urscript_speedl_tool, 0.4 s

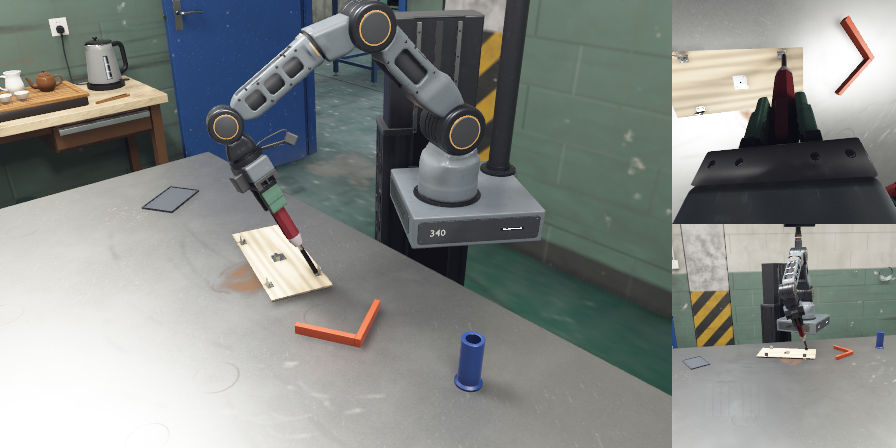R -138 531 1103, 45 89 -3, 49 -27 -83, 28. Base. Camera 1477, -1 47 88, 100 2 0

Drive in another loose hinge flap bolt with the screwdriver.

speedl(in_tool([-0.003, 0.029, -0.069, 0.22, -0.34, 0.13]), a=5)
rq_move(255)
set_base([0.000, 0.000, 0.000])
